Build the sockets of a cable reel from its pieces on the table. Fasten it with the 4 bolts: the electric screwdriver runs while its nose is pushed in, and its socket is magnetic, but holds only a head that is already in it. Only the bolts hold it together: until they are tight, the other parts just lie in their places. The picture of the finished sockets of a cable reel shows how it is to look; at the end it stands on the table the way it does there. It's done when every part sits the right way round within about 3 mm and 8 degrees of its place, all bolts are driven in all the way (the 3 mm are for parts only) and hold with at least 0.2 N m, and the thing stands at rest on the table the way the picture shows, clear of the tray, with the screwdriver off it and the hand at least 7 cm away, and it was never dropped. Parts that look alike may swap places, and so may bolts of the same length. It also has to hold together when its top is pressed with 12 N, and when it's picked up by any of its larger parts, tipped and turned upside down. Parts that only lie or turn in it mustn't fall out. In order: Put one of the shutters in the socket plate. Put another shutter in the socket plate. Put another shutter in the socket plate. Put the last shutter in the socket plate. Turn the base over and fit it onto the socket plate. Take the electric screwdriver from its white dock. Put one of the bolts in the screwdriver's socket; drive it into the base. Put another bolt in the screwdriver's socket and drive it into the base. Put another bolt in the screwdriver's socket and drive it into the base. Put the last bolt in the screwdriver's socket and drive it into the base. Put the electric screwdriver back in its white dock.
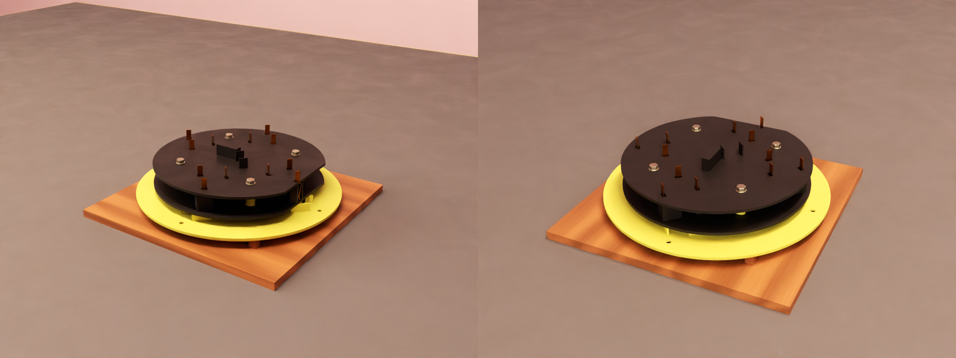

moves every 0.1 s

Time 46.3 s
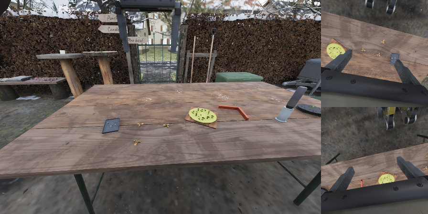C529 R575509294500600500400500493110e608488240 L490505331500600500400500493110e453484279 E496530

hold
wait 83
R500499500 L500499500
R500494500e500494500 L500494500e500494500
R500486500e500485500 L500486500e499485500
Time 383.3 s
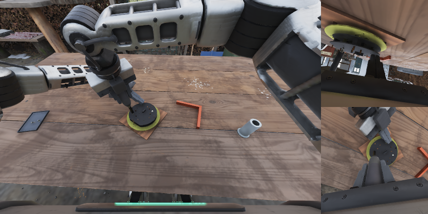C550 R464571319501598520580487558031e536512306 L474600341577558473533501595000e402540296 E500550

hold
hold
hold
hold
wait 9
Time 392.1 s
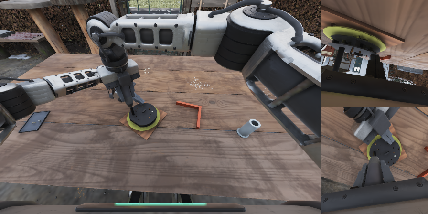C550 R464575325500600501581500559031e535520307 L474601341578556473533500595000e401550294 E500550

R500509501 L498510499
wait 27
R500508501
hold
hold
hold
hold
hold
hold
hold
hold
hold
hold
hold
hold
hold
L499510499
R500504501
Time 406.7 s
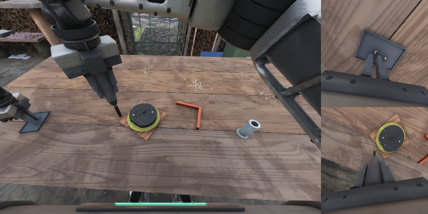C550 R459555308500600501581500559031e531508303 L348611318500600501464500593010e370534253 E500550

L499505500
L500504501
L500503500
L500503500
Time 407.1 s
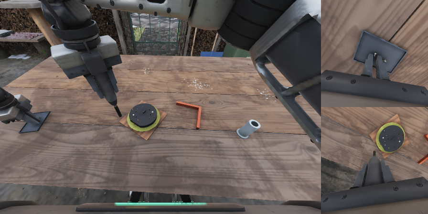C550 R459555308500600501581500559031e531508303 L347613318500600501464499593010e370534253 E500550

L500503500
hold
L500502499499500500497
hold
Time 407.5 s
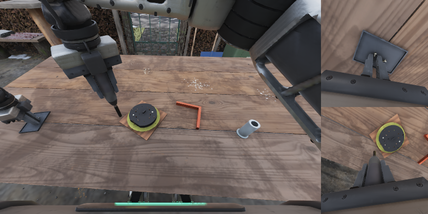C550 R459555308500600501581500559031e531508303 L347613319500600501464499593010e370535254 E500550

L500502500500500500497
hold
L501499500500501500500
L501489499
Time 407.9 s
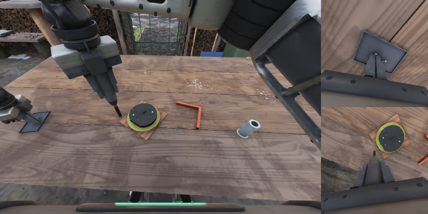C550 R459555308500600501581500559031e531508303 L347613318500600500464500593002e370534254 E500550

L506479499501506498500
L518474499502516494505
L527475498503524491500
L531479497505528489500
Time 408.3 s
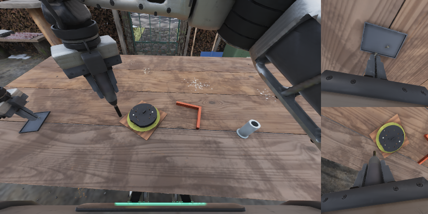C550 R459555308500600500581500559031e531508303 L355603318508600502486499599002e369532248 E500550

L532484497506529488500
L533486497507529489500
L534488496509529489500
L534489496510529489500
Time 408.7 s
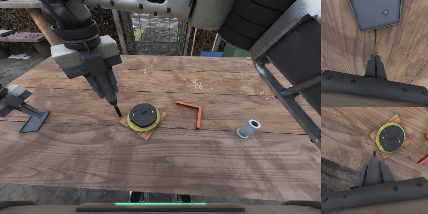C550 R459555308500600501581500559031e531508303 L370596316527596506529486595002e368531243 E500550

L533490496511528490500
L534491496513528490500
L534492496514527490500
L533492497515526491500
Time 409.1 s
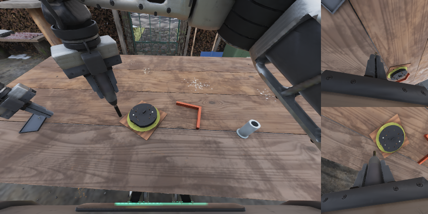C550 R459555308500600501581500559031e531508303 L385592315544589509562463569002e367531239 E500550

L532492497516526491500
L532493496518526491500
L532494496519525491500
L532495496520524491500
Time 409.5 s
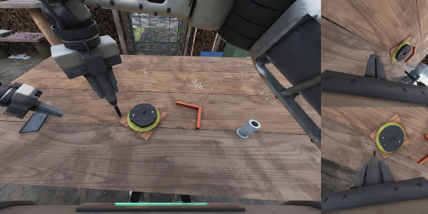C550 R459555308500600501581500559031e531508303 L399589314559580512575440528002e367531236 E500550

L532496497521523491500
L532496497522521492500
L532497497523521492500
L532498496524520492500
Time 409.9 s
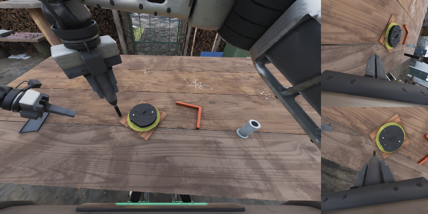C550 R459555308500600501581500559031e531508303 L414587312573567514568430480002e367531235 E500550

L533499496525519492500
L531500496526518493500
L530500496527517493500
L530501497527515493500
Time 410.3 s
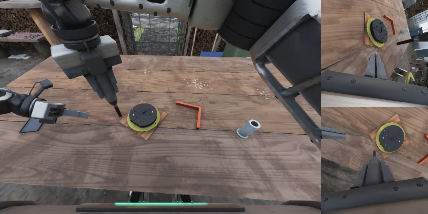C550 R459555308500600501581500559031e531508303 L428587311584552516549440437002e367532237 E500550

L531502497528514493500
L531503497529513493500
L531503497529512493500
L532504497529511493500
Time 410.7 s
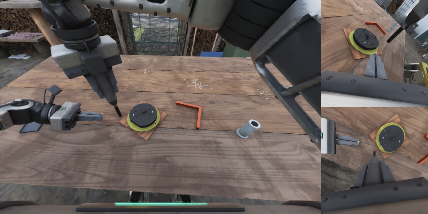C550 R459555308500600501581500559031e531508303 L442588310592535518529470409002e368534241 E500550

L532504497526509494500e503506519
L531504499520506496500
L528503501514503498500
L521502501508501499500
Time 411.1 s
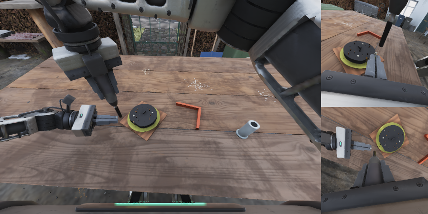C550 R459556308500600501581500559031e531508303 L455591310595524518519499402002e369539249 E500550

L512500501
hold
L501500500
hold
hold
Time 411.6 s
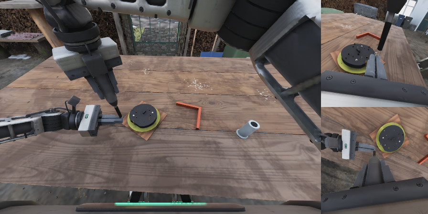C550 R459555308500600501581500559031e531508303 L459591310596523518519501402002e370540251 E500550

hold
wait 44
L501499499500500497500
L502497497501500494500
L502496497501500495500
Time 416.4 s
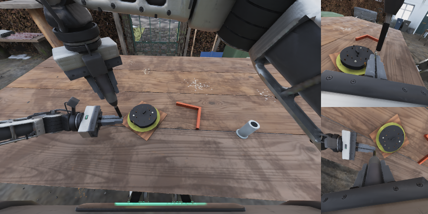C550 R459555308500600501581500559031e531508303 L459590309597518519519501402002e370541251 E500550

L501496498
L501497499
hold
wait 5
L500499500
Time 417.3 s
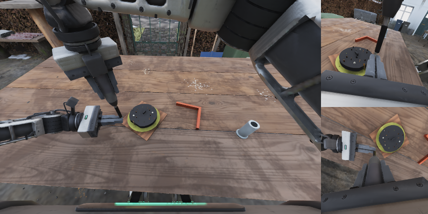C550 R459555308500600501581500559031e531508303 L460589309597517519519501402002e370541251 E500550

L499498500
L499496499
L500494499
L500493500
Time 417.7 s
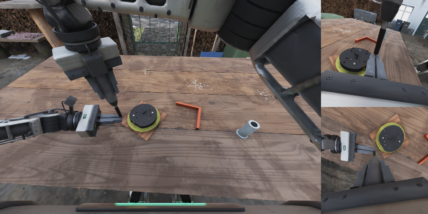C550 R459555308500600501581500559031e531508303 L459588309597517519519501402002e369540250 E500550

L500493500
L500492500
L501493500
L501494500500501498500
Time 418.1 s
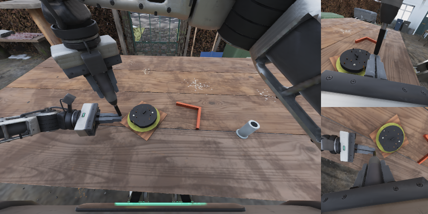C550 R459554308500600501581500559031e531508303 L459586309597518519519501402002e369539249 E500550

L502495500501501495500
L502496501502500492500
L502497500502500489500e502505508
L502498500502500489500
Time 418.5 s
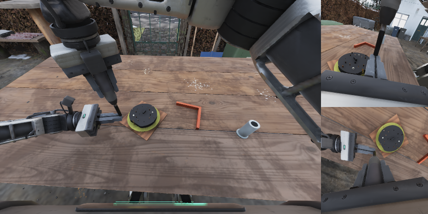C550 R459554308500600501581499559031e531507303 L460584309598506518518501402003e370540251 E500550

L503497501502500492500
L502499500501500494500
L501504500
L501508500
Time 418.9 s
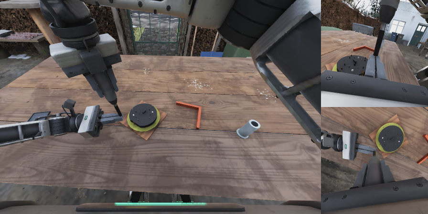C550 R459554308500600501581499559031e531508303 L460585309598499518518501402002e371542254 E500550

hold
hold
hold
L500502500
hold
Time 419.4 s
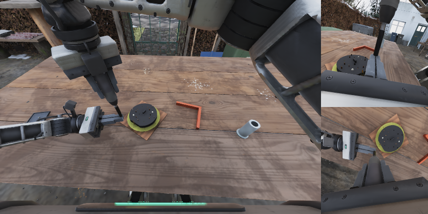C550 R459555308501600501581499559031e531508303 L461586309598498518518501402002e371543254 E500550

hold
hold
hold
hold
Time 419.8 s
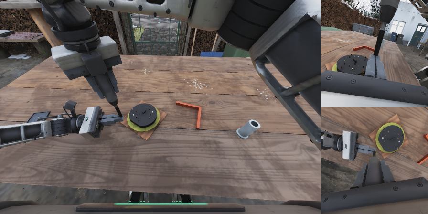C550 R459555308501600501581499559031e531508303 L461586309598498518518501402002e371543254 E500550

hold
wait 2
L500502500500500501515
L500502500500500501511
hold
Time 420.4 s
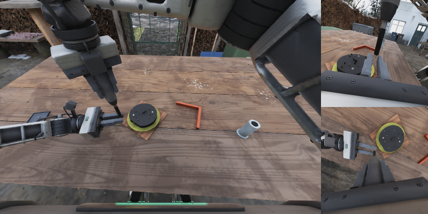C550 R459555308500600501581500559031e531508303 L460587309598499518518501402014e371543254 E500550

hold
R502499500
R507496502501500501500 L500503500
R515496503502500503500 L500506502499500502500
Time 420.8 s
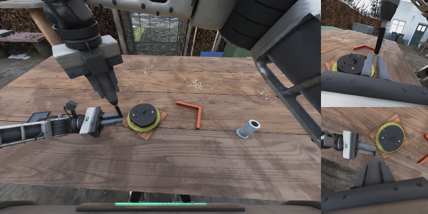C550 R460554308499600501581500559031e533508303 L461587309598499518518501402013e371543254 E500550

R528508505503500506500 L502508508498500506500
R537520506504500507500 L503510516498500512496
R541524506504500508500 L503514525496500518500
R537523505504500507500 L502517529496500520497
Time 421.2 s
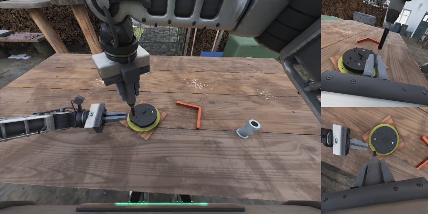C550 R475561311488599507580505559031e554512308 L461592316597517518518500402007e372542258 E500550

R527522504503500505500 L502518526497500518500
R516521503502500502500 L501518519497499514500
R506517501501500501500 L501515509
R501512500 L500511502500500502500
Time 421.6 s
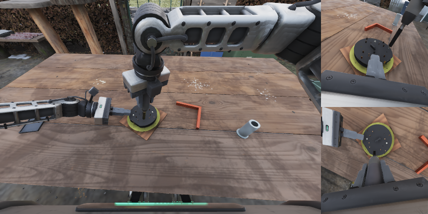C550 R483570312483598511580507560031e565518308 L462599324592537517518499402000e375541266 E500550

R500506500 L500506500
hold
R500499500
hold
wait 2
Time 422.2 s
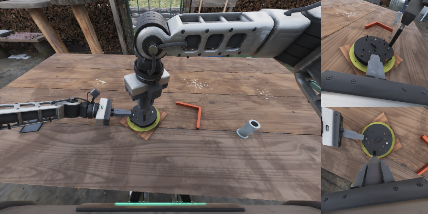C550 R483572313483598511580508560031e565519308 L462601324591537517518500402000e376541267 E500550

hold
hold
hold
hold
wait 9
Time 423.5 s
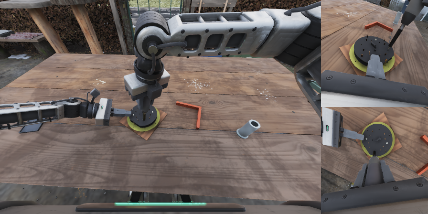C550 R483572313483598511580508560031e565519308 L462601324591537517518500402000e376541267 E500550

hold
hold
hold
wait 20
R500500500 L500501500
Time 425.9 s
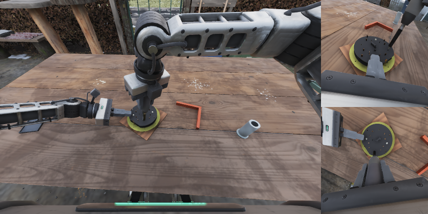C550 R483572313483598511580508560031e565519308 L462601324591537517518500402000e376541267 E500550

R499502500
R499503500 L501502500
R500502500 L501504500
R500502500
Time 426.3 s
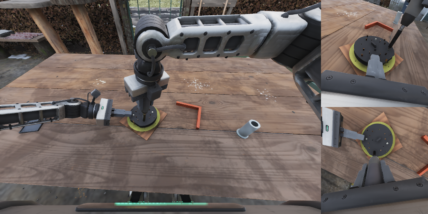C550 R483573313483598511580508560031e565519308 L462602324591537517518500402000e376542267 E500550

L500503500
R500501499
R501501499
R502501499
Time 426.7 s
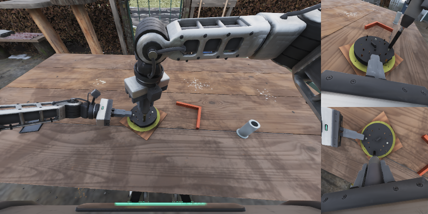C550 R483574312483598511580507560031e565520308 L462602324592537517518500402000e376542267 E500550

hold
R500499501499500498500
R497499502497500495500
R494499504496500494500
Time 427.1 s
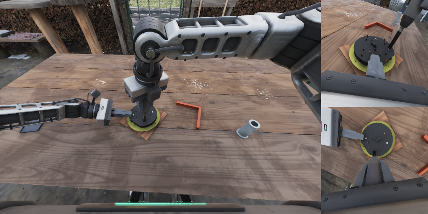C550 R482574313485598509580506559031e563519309 L462602324592537517518500402000e376542267 E500550

R493499505495500493500
R493499505495500492500
R493500505496500493500
R494500504496500494500
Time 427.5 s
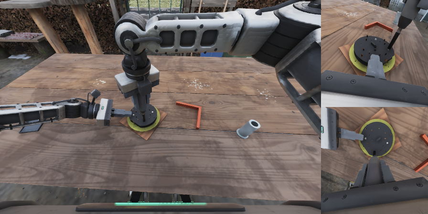C550 R479574315496600503581502559031e554519309 L462602324592536517518500402000e376542267 E500550

R496499502497500496500
R498499501499500498500
hold
hold
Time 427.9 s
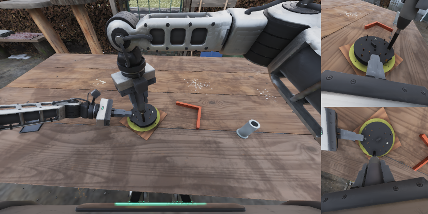C550 R478574316500600500581500559031e550519309 L462602324592537517518500402000e376542267 E500550

hold
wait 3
R500501500 L500504500
R500504500 L500506500
R500506500 L500507500
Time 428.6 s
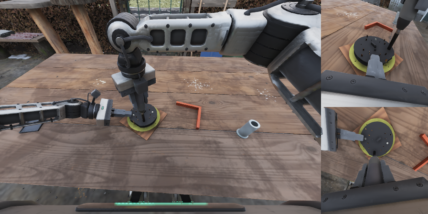C550 R478575316500600500581500559031e550519309 L462602325592536517518500402000e376542267 E500550

R500508500
R500507500499500499500
R500506500 L499508500
R500506500
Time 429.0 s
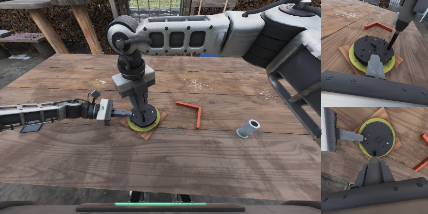C550 R478576316500600501581500559031e550519309 L462602325592536517518500402000e376543268 E500550

R500507500
hold
hold
R501507500
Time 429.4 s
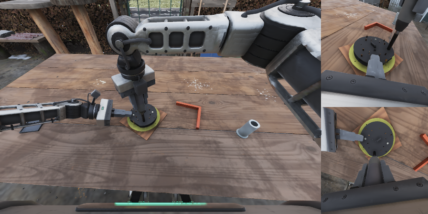C550 R478576316500600500581500559031e549519309 L462602325592535517518500402000e376543268 E500550

hold
R500508500
hold
hold
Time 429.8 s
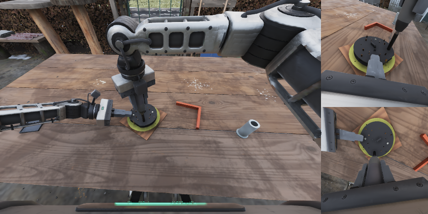C550 R478576316500600501581500559031e549520310 L462602325592535517518500402000e376543268 E500550

L499509500
hold
L499508500
R501508500
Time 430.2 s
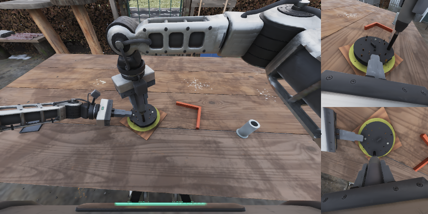C550 R478576316500600501581500559031e549520309 L462602325592535517518500402000e376543268 E500550

hold
hold
hold
L499509500
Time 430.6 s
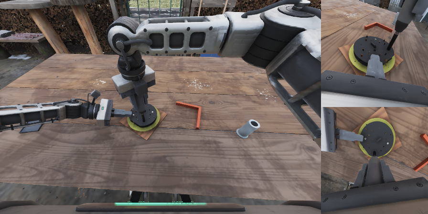C550 R478576316500600501581500559031e550520310 L462602325592535517518500402000e376543268 E500550

R500508500
L499508500
hold
hold
